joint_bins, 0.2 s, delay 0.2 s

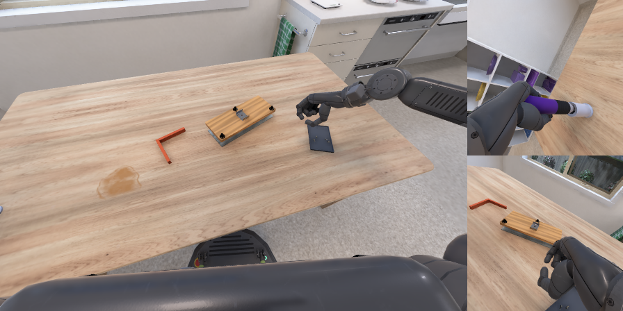R joints 112 71 -115 104 113 -41 -2, 481 -269 156, -13 28 -95, 87 49 2, 2, tips 17 35 106, 18 59 107, 6 43 74, -10 40 66, -22 39 60. L joints 93 99 -84 74 54 -83 50, 251 797 180, -26 0 -97, -18 -98 5, 0, tips 17 -40 123, 17 -51 122, 5 -46 120, -10 -43 56, -22 -42 51. Torso joints 241. Base. Head -3 53. Camera 107 -3 555, 53 -4 -85, -6 -100 1

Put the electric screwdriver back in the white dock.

128 128 128 128 128 128 128 3 128 128 128 128 128 128 128 128 128 128 128 128 128 128 128 128 128 128 128 128 128 128 1 128 128 128 128 128 128 128 128 128 128 128 128 128 128 128 128 128 128 128 128 128
